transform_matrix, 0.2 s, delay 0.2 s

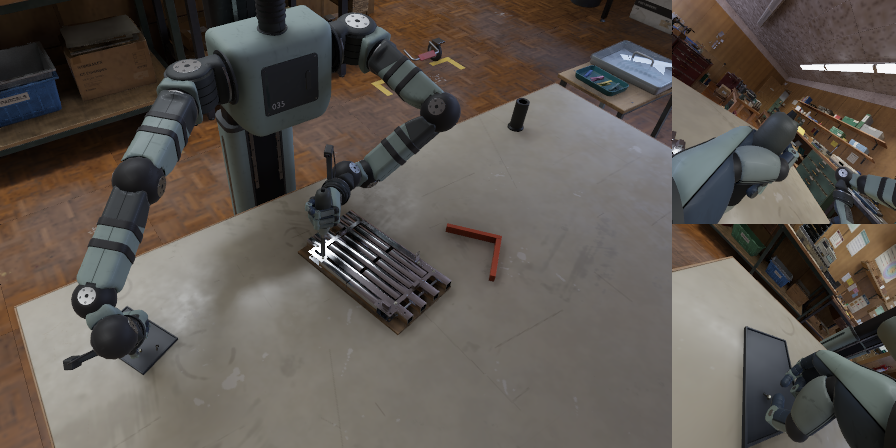R 423 -528 28, 0 0 -100, -94 33 0, 4, tips 14 27 90, 15 52 92, 5 36 62, -8 34 55. L 425 -148 185, 1 -99 10, -100 -2 -8, 0, tips 31 -55 86, 16 -28 62, 5 -27 61, -7 -24 56. Base. Camera 1101 -506 939, -59 38 -71, 54 84 1
right matrix: -0.327 -0.945 -0.003 0.423 -0.945 0.327 0.004 -0.528 -0.003 0.004 -1.000 0.028; gripper: 0.004; thumb: 0.014 0.027 0.090; index: 0.015 0.052 0.092; middle: 0.005 0.036 0.062; ring: -0.008 0.034 0.055
left matrix: -0.079 -0.997 0.008 0.425 0.101 -0.016 -0.995 -0.148 0.992 -0.078 0.102 0.185; gripper: 0.000; thumb: 0.031 -0.055 0.086; index: 0.016 -0.028 0.062; middle: 0.005 -0.027 0.061; ring: -0.007 -0.024 0.056
base: 0.000 0.000 0.000

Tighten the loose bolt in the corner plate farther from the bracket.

right index: 0.014 0.052 0.092; ring: -0.008 0.034 0.056
left matrix: -0.080 -0.997 0.008 0.425 0.096 -0.016 -0.995 -0.150 0.992 -0.078 0.097 0.181; thumb: 0.028 -0.061 0.082; index: 0.018 -0.036 0.044; middle: 0.005 -0.037 0.046; ring: -0.009 -0.036 0.045
